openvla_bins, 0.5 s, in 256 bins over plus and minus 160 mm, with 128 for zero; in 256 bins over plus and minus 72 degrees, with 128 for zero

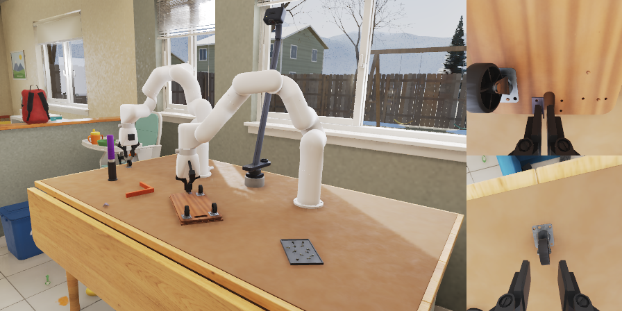R -613 -15 1936, -2 98 21, 78 -12 61, 32. L -202 138 1477, -1 97 22, -95 6 -31, 6. Camera 500, 2 -98 -21

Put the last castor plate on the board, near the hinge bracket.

128 128 128 128 128 128 92 129 114 124 128 128 128 23
